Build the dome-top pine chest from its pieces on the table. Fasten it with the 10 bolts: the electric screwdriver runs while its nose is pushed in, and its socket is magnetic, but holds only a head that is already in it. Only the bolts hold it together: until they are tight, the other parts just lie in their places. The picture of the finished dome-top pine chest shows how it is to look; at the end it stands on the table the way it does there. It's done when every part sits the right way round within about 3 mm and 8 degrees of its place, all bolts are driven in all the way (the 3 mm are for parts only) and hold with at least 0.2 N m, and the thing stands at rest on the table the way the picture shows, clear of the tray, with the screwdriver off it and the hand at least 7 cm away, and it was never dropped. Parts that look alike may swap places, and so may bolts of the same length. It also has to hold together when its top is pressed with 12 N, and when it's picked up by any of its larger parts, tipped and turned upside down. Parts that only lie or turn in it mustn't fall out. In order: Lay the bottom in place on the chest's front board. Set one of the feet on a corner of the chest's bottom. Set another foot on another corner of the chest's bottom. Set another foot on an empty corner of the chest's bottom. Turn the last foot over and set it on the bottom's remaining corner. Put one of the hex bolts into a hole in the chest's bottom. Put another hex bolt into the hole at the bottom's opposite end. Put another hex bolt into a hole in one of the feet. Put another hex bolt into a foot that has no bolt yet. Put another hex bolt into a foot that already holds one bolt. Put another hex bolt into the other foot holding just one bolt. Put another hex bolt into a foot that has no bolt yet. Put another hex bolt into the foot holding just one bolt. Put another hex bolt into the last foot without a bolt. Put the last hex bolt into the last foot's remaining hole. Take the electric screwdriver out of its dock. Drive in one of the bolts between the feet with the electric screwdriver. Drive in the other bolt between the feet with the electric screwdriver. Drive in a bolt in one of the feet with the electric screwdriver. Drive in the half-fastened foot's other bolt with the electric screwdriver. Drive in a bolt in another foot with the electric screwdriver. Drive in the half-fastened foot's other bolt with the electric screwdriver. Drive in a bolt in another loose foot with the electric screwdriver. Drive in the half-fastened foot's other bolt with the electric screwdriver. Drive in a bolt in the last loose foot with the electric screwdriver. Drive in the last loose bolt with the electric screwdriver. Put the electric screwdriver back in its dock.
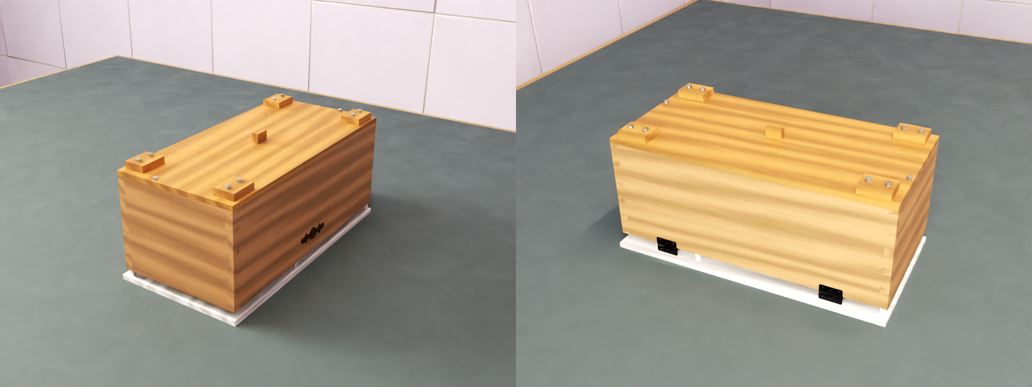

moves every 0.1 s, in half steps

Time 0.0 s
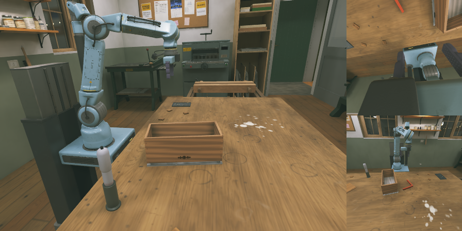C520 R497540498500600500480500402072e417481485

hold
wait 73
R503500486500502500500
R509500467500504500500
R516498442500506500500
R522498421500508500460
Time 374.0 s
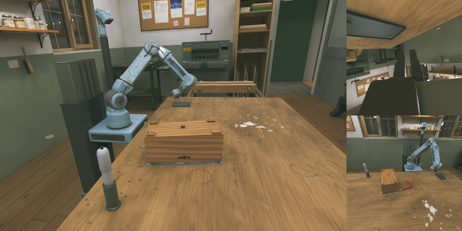C520 R504600610455569556422499438011e466511590

R521546579517506512500
R517540567516506510500e532552528
R510536544511504506500
R505528521506502502500
R504516506
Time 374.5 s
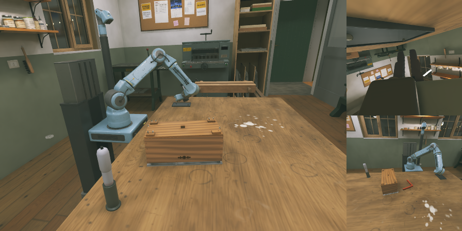C520 R507610625452559565420499441011e474523596

hold
hold
hold
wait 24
R499502504
R491508514500504500500
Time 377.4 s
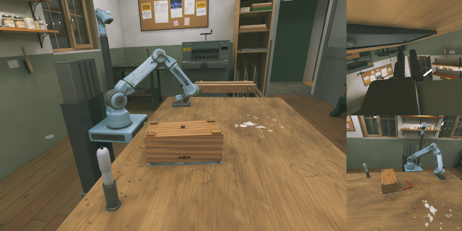C520 R507611625452559565419500441011e474523596

R483514524500506500500
R479518529500506500500
R482520528500506500500
R489516519
R495512509
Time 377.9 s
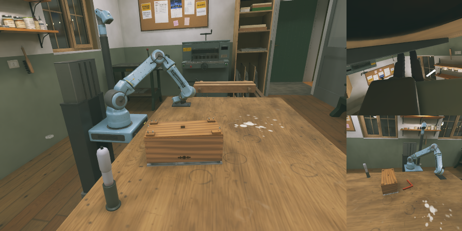C520 R503616631455559567416499445011e471525601

R499510504
R499508502
hold
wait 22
R500504500500500500489
hold
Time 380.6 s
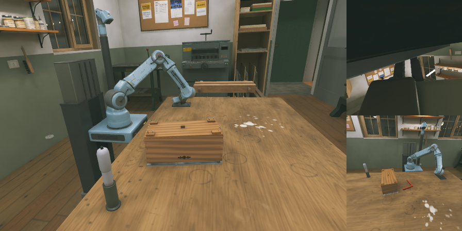C520 R503617632455559568416500445011e472526602

hold
hold
hold
hold
R501496498
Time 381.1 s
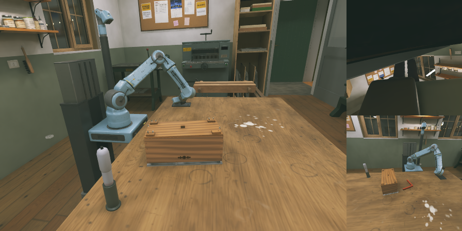C520 R503617632455558568416500445005e472526602

R500478494497500497500
R502458475495498496500
R507446443490494492500e479456476
R513444420482494490500
R513444415481494489500
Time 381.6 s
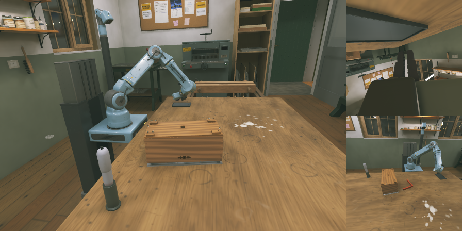C520 R504606621457566561418500443006e467516597

R515446414481492487500
R517444410481492487500
R517444410481492487500
R519444411482492485500e476464466
R519442411482492485500
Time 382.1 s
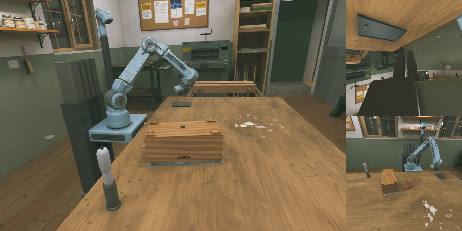C520 R509591597463581546422500437006e461504586

R519444411482492485500
R519446411482492485500
R512446411482494485500
R510444412482494485500
R513442415482492485500e477478475
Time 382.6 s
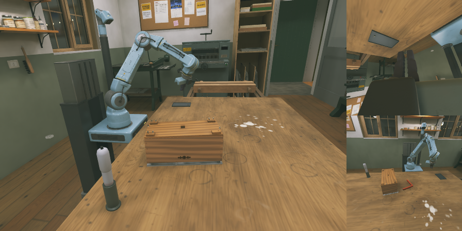C520 R513577575472591531426500433006e454495575

R516446412482492485500
R517458409484494486500
R521472399486494486500
R522486395488494487500
R520498395488494487500
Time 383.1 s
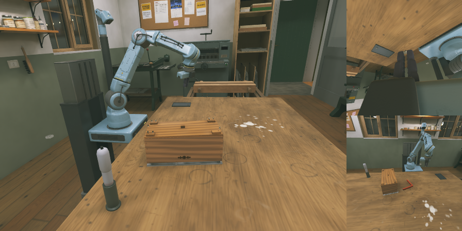C520 R518565546484598515431500427006e453492567

R518502394488494487500e521506476
R518500394488496487500
R519498392488496487500
R521498393488496487500
R522498395490496486500
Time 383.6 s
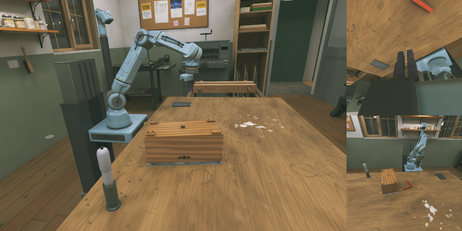C520 R523565516495600503435499424006e459494558

R523498393490494486500
R519500390488494487500e531518460
R521504393488496487500
R519506397490496486500
R520504395490494486500
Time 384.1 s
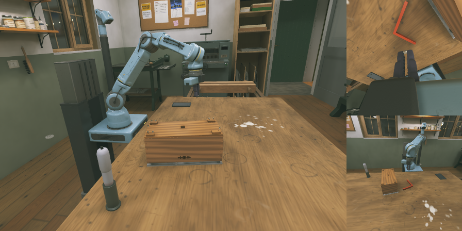C520 R529565490506600494438499421006e467499546

R518500394488494485500
R520502395488496485500
R520506395491496484500e523528440
R521512397491494484500
R518518394489494483500
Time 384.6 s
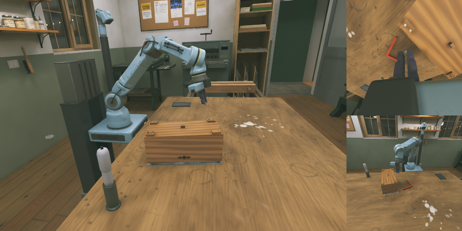C520 R534566458521597485443500418006e473506529

R518520394489494483500
R520518395489494483500
R521516397489496483500
R520514407491496484500
R518516424493496485500
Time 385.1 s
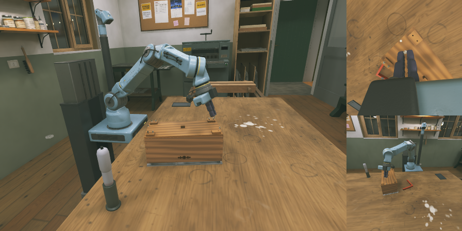C520 R539571432534591478447499415006e476516509

R512522453495498490500
R509522480498498495500
R506512496
hold
hold
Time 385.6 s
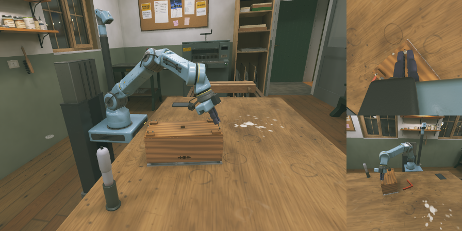C520 R541575423540588476448500414006e476520503

hold
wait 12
R500502500
R501514503e508504507
R500526506
R502528507
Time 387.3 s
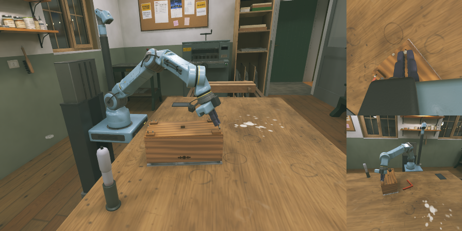C520 R541578424540589476448500414006e477521504

R501518503
R502514501
R502508501
hold
hold
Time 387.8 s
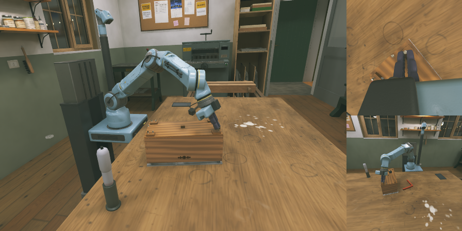C520 R541581424540588476448500414006e478521504

hold
hold
hold
hold
hold
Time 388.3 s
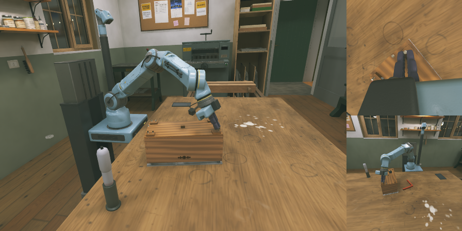C520 R541581424540588476448500414006e478521504

hold
hold
R501500503
R502498501
R500496500
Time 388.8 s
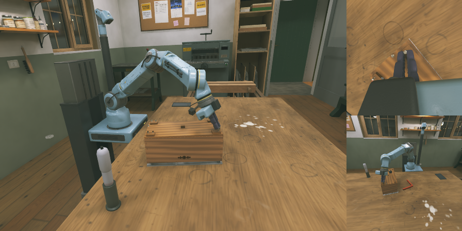C520 R542581425540588476448500414006e478521505

R498498499
R498502499
R500506500
hold
hold
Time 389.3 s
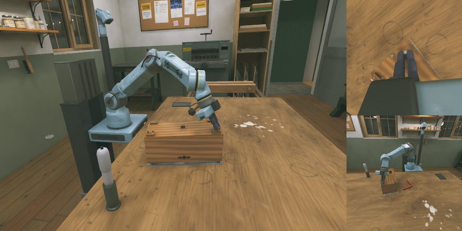C520 R541581424540588476448500414006e478521504

hold
hold
hold
R500502500
hold
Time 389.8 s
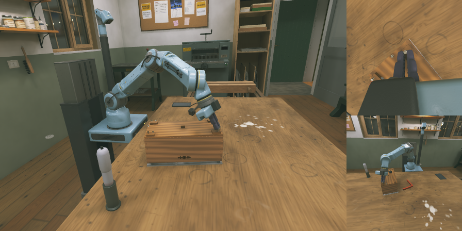C520 R541581424540588476448500414006e478521504

R500502500
R500502500
hold
hold
hold
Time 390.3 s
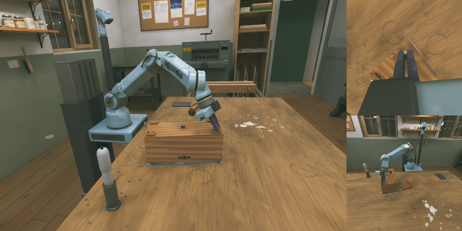C520 R541582424540588476448500414006e478521504

hold
hold
hold
hold
hold
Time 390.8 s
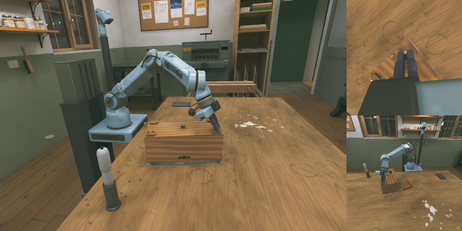C520 R541582424540588476448500414006e478521504

hold
hold
hold
hold
hold
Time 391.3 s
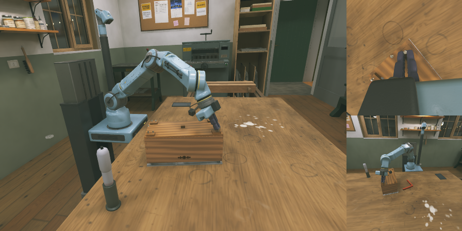C520 R541582424540588476448500414006e478521504

hold
hold
hold
hold
hold
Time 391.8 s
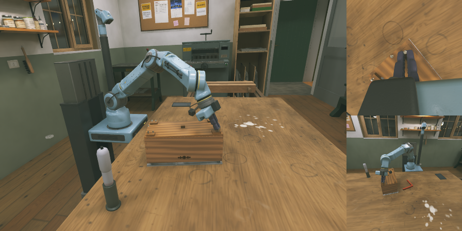C520 R541582424540588476448500414006e478521504

hold
hold
hold
hold
hold
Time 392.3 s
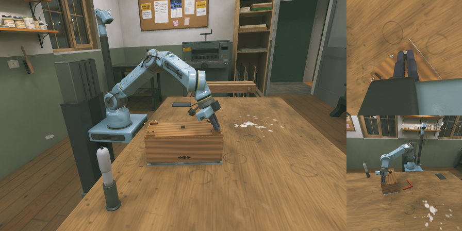C520 R541582424540588476448500414006e478521504

hold
hold
hold
hold
hold
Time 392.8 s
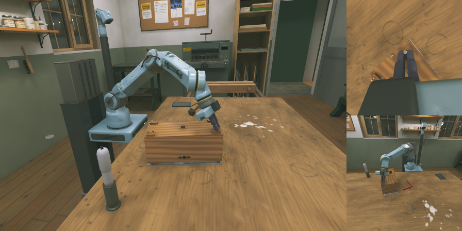C520 R541582424540588476448500414006e478521504

hold
hold
hold
hold
hold
hold
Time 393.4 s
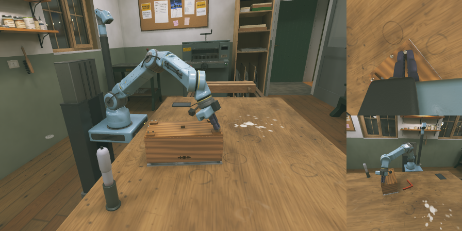C520 R541582424540588476448500414006e478521504

hold
hold
hold
hold
hold
hold
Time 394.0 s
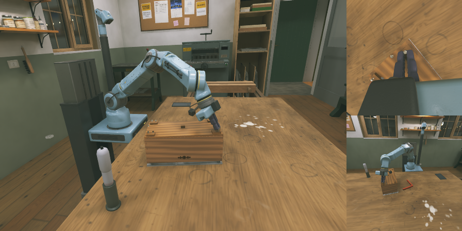C520 R541582424540588476448500414006e478521504

hold
hold
hold
hold
hold
hold
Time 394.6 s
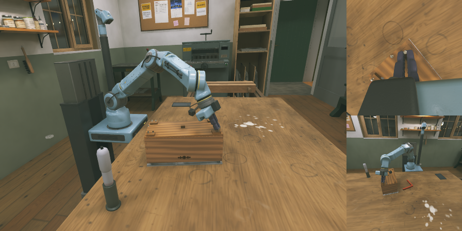C520 R541582424540588476448500414006e478521504

hold
hold
hold
hold
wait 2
R500502500
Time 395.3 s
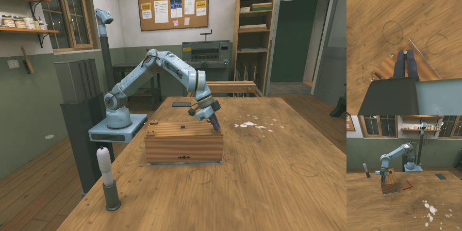C520 R541582424540588476448500414006e478521504

R500502500500500500515
R500502500500500500505
hold
hold
hold
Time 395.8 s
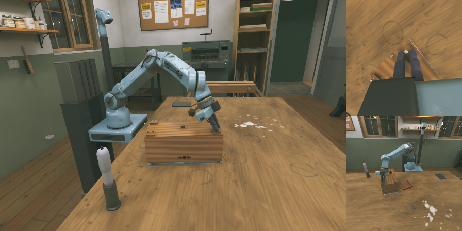C520 R541582424540588476448500414011e478521504

R501498503
R502490507
R499474508
R495464526502504505500
R491468562507512511500
